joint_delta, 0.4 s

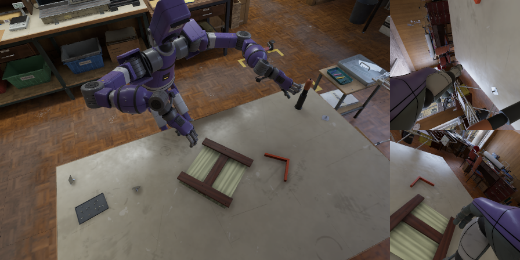R joints 151 59 -110 106 90 -59 29, 556 -212 292, 0 0 -100, 94 34 0, 68, tips 15 5 124, 21 88 126, 4 88 125, -13 89 122. L joints 97 67 -67 99 18 -68 0, 621 482 242, 24 87 -44, -95 29 6, 0, tips 64 -95 80, 23 -80 105, 5 -84 111, -14 -79 106. Torso joints 382. Base. Camera 1080 -513 1119, -51 34 -79, 61 79 -5

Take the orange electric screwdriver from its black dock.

R500500500500500500500499t500500500i500500500m500500500r500500500 L443494449418361599582500t500500500i500500501m500500500 B500500500
